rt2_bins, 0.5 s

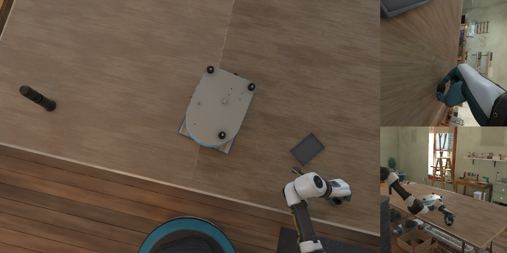R 216 -660 13, -68 -18 -71, 26 -97 0, 12, tips 16 28 124, 15 65 125, 6 44 65, -10 43 57, -22 42 52. Base. Camera 412 -138 1259, 18 -6 -98, -29 -96 0

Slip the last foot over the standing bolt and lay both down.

0 147 130 152 133 112 131 255 128 128 128 128 128 128 128 128 128 128 128 128 128 128 128 128 128 128
